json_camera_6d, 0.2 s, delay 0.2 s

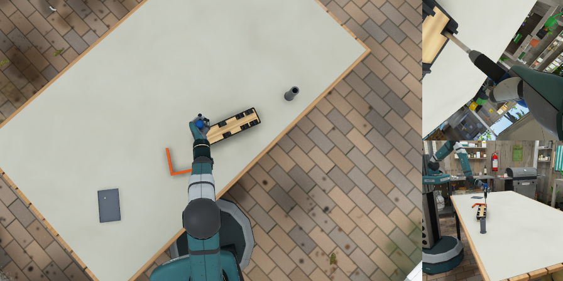R -10 -105 1196, 56 -74 37, -83 -47 30, 0, tips 36 63 103, 20 35 71, 5 37 69. Base. Camera 1386, 1 -11 -99
{"arm": {"position": [-0.010, -0.105, 1.196], "rotation": [0.052, 0.478, 0.877, -0.829, -0.469, 0.304], "gripper": 0.000, "thumb": [0.036, 0.063, 0.103], "index": [0.020, 0.035, 0.071], "middle": [0.005, 0.037, 0.069]}, "base": [0.000, 0.000, 0.000]}

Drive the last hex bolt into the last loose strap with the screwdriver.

{"arm": {"position": [-0.005, -0.102, 1.194], "rotation": [0.034, 0.474, 0.880, -0.827, -0.482, 0.291], "gripper": 0.000, "thumb": [0.034, 0.065, 0.101], "index": [0.021, 0.046, 0.058], "middle": [0.006, 0.046, 0.055]}, "base": [0.000, 0.000, 0.000]}
